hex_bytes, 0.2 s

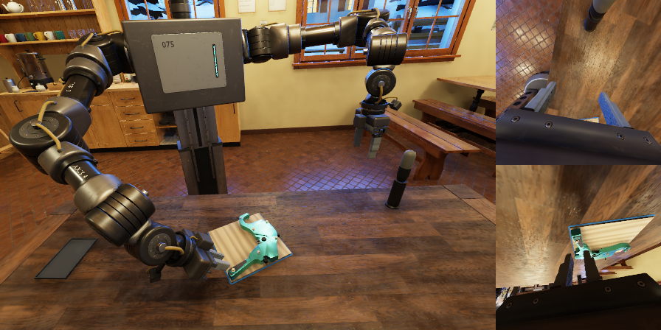R -90 481 366, 53 77 35, -56 0 83, 20. L 363 325 655, 0 100 0, 7 0 -100, 80. Base. Camera 572, -2 49 87, 100 5 0

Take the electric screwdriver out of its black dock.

800800800800800800D109F983975D7F37FD8073E8800800800
